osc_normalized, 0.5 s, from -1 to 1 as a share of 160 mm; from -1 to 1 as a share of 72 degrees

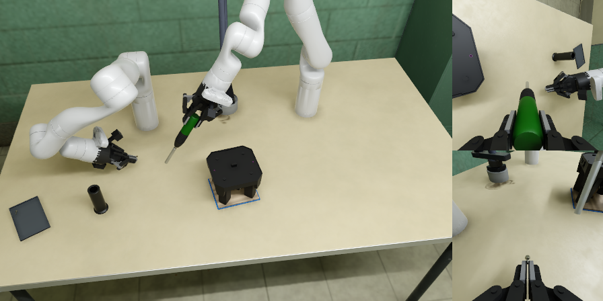R 320 -375 78, -29 69 -67, 92 39 0, 2. L 359 -144 273, 0 -50 -87, 0 -87 50, 31. Camera 1292 -143 1121, -68 7 -73, 12 99 -1

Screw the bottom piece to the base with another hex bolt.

[0.207, 0.435, -0.130, 0.155, 0.032, -0.264, 1.00, 0.000, 0.000, 0.000, 0.000, 0.000, 0.000, 1.00]
